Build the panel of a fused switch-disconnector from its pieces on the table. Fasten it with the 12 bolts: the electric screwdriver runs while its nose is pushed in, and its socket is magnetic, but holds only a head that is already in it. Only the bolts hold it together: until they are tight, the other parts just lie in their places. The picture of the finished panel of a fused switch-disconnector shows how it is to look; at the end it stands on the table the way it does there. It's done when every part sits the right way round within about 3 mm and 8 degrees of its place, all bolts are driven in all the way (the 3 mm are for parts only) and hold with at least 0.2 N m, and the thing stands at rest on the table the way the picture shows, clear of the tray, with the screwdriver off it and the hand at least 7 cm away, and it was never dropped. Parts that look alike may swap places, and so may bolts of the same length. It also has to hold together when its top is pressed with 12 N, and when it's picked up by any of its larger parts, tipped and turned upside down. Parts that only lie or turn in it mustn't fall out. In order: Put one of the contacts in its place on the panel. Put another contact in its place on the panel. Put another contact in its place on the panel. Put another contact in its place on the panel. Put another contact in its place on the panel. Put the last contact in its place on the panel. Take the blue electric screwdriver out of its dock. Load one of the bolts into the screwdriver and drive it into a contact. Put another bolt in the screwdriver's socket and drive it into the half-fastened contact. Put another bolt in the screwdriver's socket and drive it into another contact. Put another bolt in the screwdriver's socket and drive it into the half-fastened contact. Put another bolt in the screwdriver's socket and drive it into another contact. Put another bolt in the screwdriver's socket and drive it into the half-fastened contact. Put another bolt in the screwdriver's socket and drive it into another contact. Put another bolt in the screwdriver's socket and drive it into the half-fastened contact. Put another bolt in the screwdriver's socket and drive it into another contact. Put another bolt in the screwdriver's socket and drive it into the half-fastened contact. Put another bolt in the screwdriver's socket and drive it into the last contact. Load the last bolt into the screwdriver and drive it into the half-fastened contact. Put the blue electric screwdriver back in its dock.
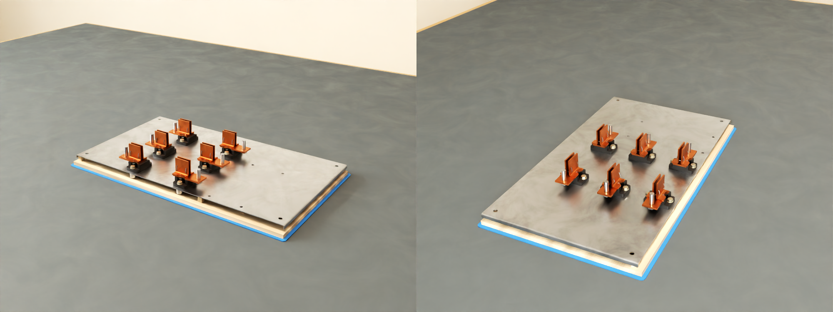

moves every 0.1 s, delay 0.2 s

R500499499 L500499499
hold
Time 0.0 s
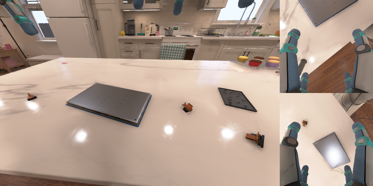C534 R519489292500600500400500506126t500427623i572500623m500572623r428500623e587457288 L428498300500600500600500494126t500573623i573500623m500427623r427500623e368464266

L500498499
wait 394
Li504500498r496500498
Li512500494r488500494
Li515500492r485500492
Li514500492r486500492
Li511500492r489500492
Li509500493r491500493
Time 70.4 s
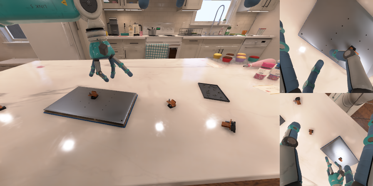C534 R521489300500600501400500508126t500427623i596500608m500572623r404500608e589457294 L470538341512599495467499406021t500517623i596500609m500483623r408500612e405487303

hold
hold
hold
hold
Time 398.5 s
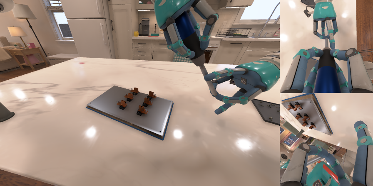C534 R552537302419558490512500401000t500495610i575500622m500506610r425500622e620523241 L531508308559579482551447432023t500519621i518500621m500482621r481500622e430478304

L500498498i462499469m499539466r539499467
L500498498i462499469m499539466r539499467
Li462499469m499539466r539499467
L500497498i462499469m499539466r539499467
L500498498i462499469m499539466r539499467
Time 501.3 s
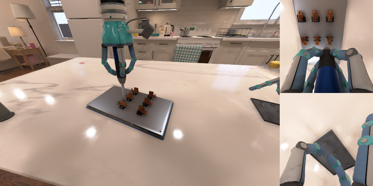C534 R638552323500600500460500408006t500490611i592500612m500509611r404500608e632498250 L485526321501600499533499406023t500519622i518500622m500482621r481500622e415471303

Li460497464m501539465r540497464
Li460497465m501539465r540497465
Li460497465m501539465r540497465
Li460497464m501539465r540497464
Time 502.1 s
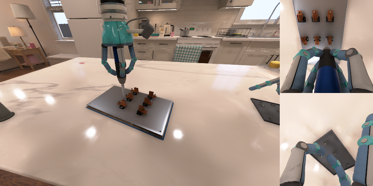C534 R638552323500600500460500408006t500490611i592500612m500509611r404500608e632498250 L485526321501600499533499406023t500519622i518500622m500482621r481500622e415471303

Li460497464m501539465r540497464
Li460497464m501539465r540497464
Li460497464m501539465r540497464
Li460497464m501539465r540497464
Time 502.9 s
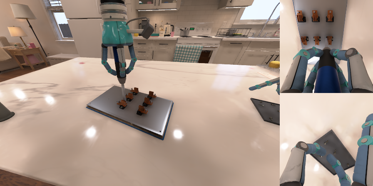C534 R638552323500600500460500408006t500490611i592500612m500509611r404500608e632498250 L485526321501600499533499406023t500519622i518500622m500482621r481500622e415471303

Li460497464m501539465r540497464
Li460497464m501539465r540497464
Li460497464m501539465r540497464
Li460497464m501539465r540497464
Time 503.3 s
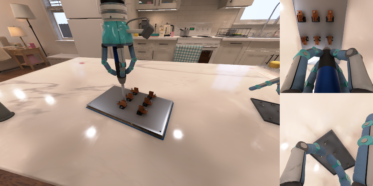C534 R638552323500600500460500408006t500490611i592500612m500509611r404500608e632498250 L485526321501600499533499406023t500519622i518500622m500482621r481500622e415471303

Li460497464m501539465r540497464
Li460497464m501539465r540497464
Li460497464m501539465r540497464
Li460497464m501539465r540497464
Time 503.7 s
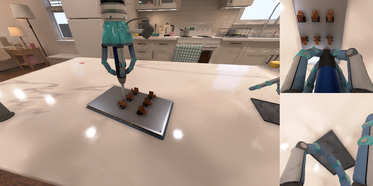C534 R638552323500600500460500408006t500490611i592500612m500509611r404500608e632498250 L485526321501600499533499406023t500519622i518500622m500482621r481500622e415471303

Li460497464m501539465r540497464
Li460497464m501539465r540497464
Li460497464m501539465r540497464
Li460497464m501539465r540497464
Li460497464m501539465r540497464
Li460497464m501539465r540497464
Li460497464m501539465r540497464
Li460497464m501539465r540497464
Li460497464m501539465r540497464
Li460497464m501539465r540497464
Li460497464m501539465r540497464
Li460497464m501539465r540497464
Li460497464m501539465r540497464
Li460497464m501539465r540497464
Li460497464m501539465r540497464
Li460497464m501539465r540497464
Li460497464m501539465r540497464
Li460497464m501539465r540497464
Li460497464m501539465r540497464
Li460497464m501539465r540497464
Li460497464m501539465r540497464
Li460497464m501539465r540497464
Li460497464m501539465r540497464
Li460497464m501539465r540497464
Li460497464m501539465r540497464
Li460497464m501539465r540497464
Li460497464m501539465r540497464
Li460497464m501539465r540497464
Li460497464m501539465r540497464
Li460497464m501539465r540497464
Li460497464m501539465r540497464
Li460497464m501539465r540497464
Li460497464m501539465r540497464
Li460497464m501539465r540497464
Li460497464m501539465r540497464
Li460497464m501539465r540497464
Li460497464m501539465r540497464
Li460497464m501539465r540497464
Li460497464m501539465r540497464
Li460497464m501539465r540497464
Li460497464m501539465r540497464
Li460497464m501539465r540497464
Li460497464m501539465r540497464
Li460497464m501539465r540497464
Li460497464m501539465r540497464
Li460497464m501539465r540497464
Li460497464m501539465r540497464
Li460497464m501539465r540497464
Li460497464m501539465r540497464
Li460497464m501539465r540497464
Li460497464m501539465r540497464
Li460497464m501539465r540497464
Li460497464m501539465r540497464
Li460497464m501539465r540497464
Li460497464m501539465r540497464
Li460497464m501539465r540497464
Li460497464m501539465r540497464
Li460497464m501539465r540497464
Li460497464m501539465r540497464
Li460497464m501539465r540497464
Li460497464m501539465r540497464
Li460497464m501539465r540497464
Li460497464m501539465r540497464
Li460497464m501539465r540497464
Li460497464m501539465r540497464
Li460497464m501539465r540497464
Li460497464m501539465r540497464
Li460497464m501539465r540497464
Li460497464m501539465r540497464
Li460497464m501539465r540497464
Li460497464m501539465r540497464
Li460497464m501539465r540497464
Li460497464m501539465r540497464
Li460497464m501539465r540497464
Li460497464m501539465r540497464
Li460497464m501539465r540497464
Li460497464m501539465r540497464
Li460497464m501539465r540497464
Li460497464m501539465r540497464
Li460497464m501539465r540497464
Li460497464m501539465r540497464
Li460497464m501539465r540497464
Li460497464m501539465r540497464
Li460497464m501539465r540497464
Li460497464m501539465r540497464
Li460497464m501539465r540497464
Li460497464m501539465r540497464
Li460497464m501539465r540497464
Li460497464m501539465r540497464
Li460497464m501539465r540497464
Li460497464m501539465r540497464
Li460497464m501539465r540497464
Li460497464m501539465r540497464
L499503499t500476486i463498469m501537470r538498469
R500503499501501499500 L499504498t500489495i480498489m501520489r520498489
R500508499503501498500 L500505498501500501500t500501500i500500501m500500501r500500501
R500515498506502497500 L500505498t500502500i501500500m500499500r499500500
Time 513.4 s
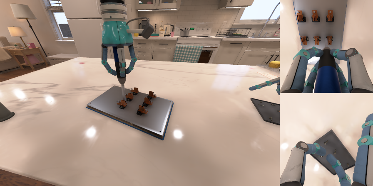C534 R638552323500600500459500409006t500490611i592500612m500509611r404500608e633498250 L485526321501600499533499406024t500520622i518500622m500482622r480500622e415471303

R501520498508503496500 L499505498t500501500i499500500
R501520498506502497500 Lt500486494i480500489m500519490r520500490
R500514499503501499500 Lt500475486i465500476m500534477r535500477
R500508500 Lt500470479i459500464m500540466r541500466
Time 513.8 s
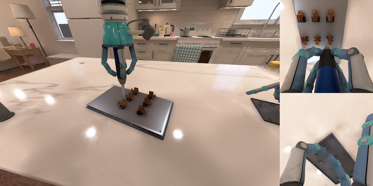C534 R639560322505600508457510410006t500490611i592500612m500509611r404500608e633502245 L485526321501600501533500405028t500522622i519500623m500480622r479500622e415471303

R500503500 Li460500466m500539467
Lt500471480r540500467
R500499499
R499499498498500501500 L499502499
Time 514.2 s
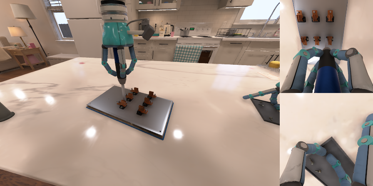C534 R639563322505599510456511411006t500490611i592500612m500509611r404500608e633503244 L485526321501600501533500405023t500519622i517500622m500482621r481500622e415471303

R499499496495500502500 L499499499
R498499495494500503500 L499490499
R498499495494500503500t500498500m500503500 L499478498
R498498495495500502500t500497500m500505501 L499472498i460500465
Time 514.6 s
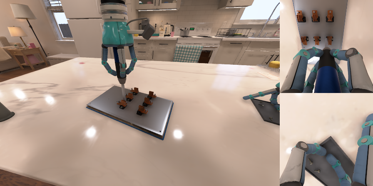C534 R638563321503600505456506410005t500490611i592500612m500509611r404500608e632503246 L485526321500600500533500405023t500519622i518500622m500482621r481500622e415470303

R499498496497500501500 L500473498
R500498498499499501500m500502500 L500482499
R500499499500497500500
R501498500500495500500
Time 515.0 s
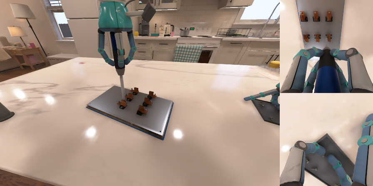C534 R638563319500600499456500410012t500488611i592500612m500513611r404500608e632503247 L485516320500600500533500405023t500519622i518500622m500482621r481500622e415465303

R501498502500492500500
R501498502500493500500
hold
hold
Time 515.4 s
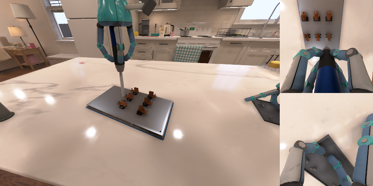C534 R638563320500600499465499407012t500488611i592500612m500513611r404500608e631502248 L485515321500600500533500406023t500519622i518500622m500482621r481500622e415465303

hold
hold
Rt500499501
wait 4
R500500499
R500501499
R500501499t500499501
R500502499t500502501m500497500
Rt500504501m500495501
Rt500504501
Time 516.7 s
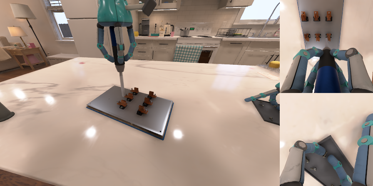C534 R638564320500600500466500406011t500488611i592500612m500513611r404500608e631502248 L485516321500600500533500406023t500519622i518500622m500482621r481500622e415465303

Rt500504500m500495500
Rt500505500m500495500
Rm500495500
R500502498t500500499m500499499
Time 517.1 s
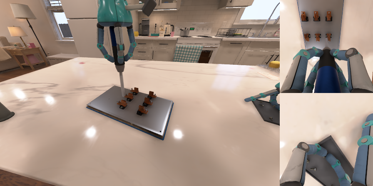C534 R638564320500600500466500406000t500494611i592500612m500506611r404500608e631502248 L485516321500600500533500406023t500519622i518500622m500482621r481500622e415465303

Rt500502497i502500498m500496496r502500502
Ri501500500r504500503
Rt500503499i499500501r505500504
Rt500503499i498500501m500494497r504500503
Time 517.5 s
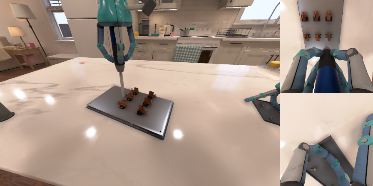C534 R638564320500600500466500406000t500494610i592500613m500506610r406500610e631502248 L485516321500600500533500406023t500519622i518500622m500482621r481500622e415465303

Ri497500502m500494496r505500504
Rt500504497i496500503m500493495r505500504
Ri494500504m500492495r506500504
hold
Rr506500504
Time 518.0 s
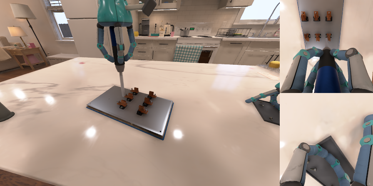C534 R638564320500600500466500406000t500494610i588500615m500506610r411500614e631502248 L485516321500600500533500406023t500519622i518500622m500482621r481500622e415465303

Ri494500504 Lr540499467
Lr540499467
R500503499 Lr540499467
Li460499465r540499467
R500504498 Li460499465r540499467
Li460499465r540499467
Li460499465r540499467
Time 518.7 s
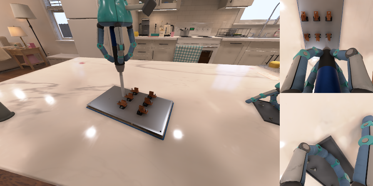C534 R638564321500600500466500406000t500494610i588500615m500506610r411500614e631502248 L485516321500600500533500406023t500519622i517500622m500482621r481500622e415465303

Li460499465m500539468r540499467
R500503498 Li460499465r540499467
R500502499 Li460499465r540499467
R500499499 Li460499465r540499467
R500497498 Li460499465m500539467r540499467
R500495498r506500504 Li460499465r540499467
R500494499i495500503r506500504 Li460499465r540499467
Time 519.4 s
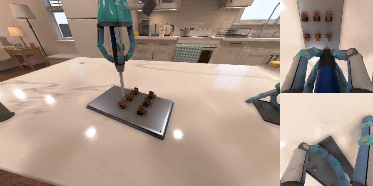C534 R638563320500600499466500406000t500494610i586500616m500506610r412500615e632502248 L485516321500600500533500406023t500519622i517500622m500483622r481500622e415465303

Rr506500503 Li460499465r540499467
R499496499r504500502 Li460499465r540499467
R499496499i498500501r503500502 Li460499465r540499467
R500497499i498500501r504500502 Li460499465r540499467
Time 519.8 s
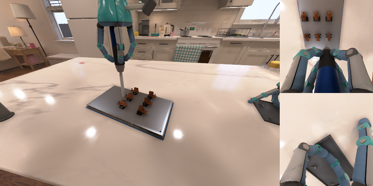C534 R638562320500600499466499406000t500494610i581500619m500505610r419500619e632502248 L485516321500600500533500406023t500519622i517500622m500483622r481500622e415465303

Li460499465r540499467
Ri498500501r501500500 Li460499465r540499467
Rr502500501 Li460499465r540499467
Li460499465r540499467
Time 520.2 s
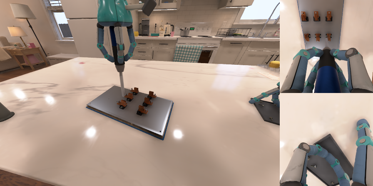C534 R638562320500600499466499406000t500494610i579500621m500505610r422500621e632501248 L485516321500600500533500406023t500519622i517500622m500483622r481500622e415465303

Ri499500500r503500501 Li460499465r540499467
Rr502500501 Li460499465r540499467
Ri498500500 Li460499465r540499467
Ri498500501 Lt500472481i460499465r540499467
Ri498500501 Li460499465r540499467
Li460499465r540499467
Li460499465r540499467
Li460499465r540499467
Li460499465r540499467
Li460499465r540499467
L503496499499499498500i460499465r540499467
L507494499499497497500i460499465r540499467
L513491498498495494500i460499465r540499467
R500497499 L519489498496493491500i460499465r540499467
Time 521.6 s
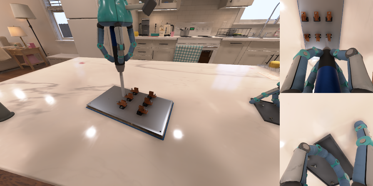C534 R638562320500600499466499406000t500494610i576500622m500505610r423500621e632501248 L487515321503600499535498406023t500519622i517500622m500483622r481500622e416465303

R500495499 L527486498494490487500i460499465r540499467
R499493499500501500500 L536482497492486483500i460499465r540499467
R497491499500504500500 L542479497491484480500i460499465r540499467
R496489498500506501500 L543478496489485479500i460499465r540499467
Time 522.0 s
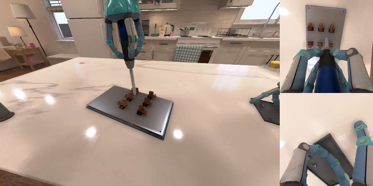C534 R638561320500600499465499406000t500494610i576500622m500505610r424500622e632501248 L499510320522597492547483413023t500519622i517500622m500483622r481500622e418467304

R493487498500510502500 L540480497488486481500i460499465r540499467
R491485497499514502500 L535483498489488484500i460499465r540499467
R488484496499517503500 L528487497492490487500i460499465r540499467
R485483496498519504500 L521490497493493490500i460499465r540499467
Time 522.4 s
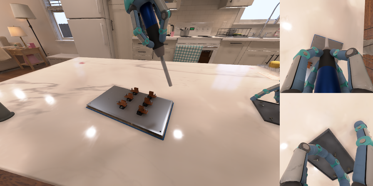C534 R635556320498600499452498412000t500494610i576500622m500505610r424500622e633500247 L517502319549586484555455429023t500519622i517500622m500483622r481500622e424472304

R482483495498520504500m500493494 L513492498496496494500i460499465r540499467
R479483495498521505500 L506495499498498497500i460499465r540499467
R476484494497519507500 L502497499i460499465r540499467
R473485494497515509500 Li460499465r540499467
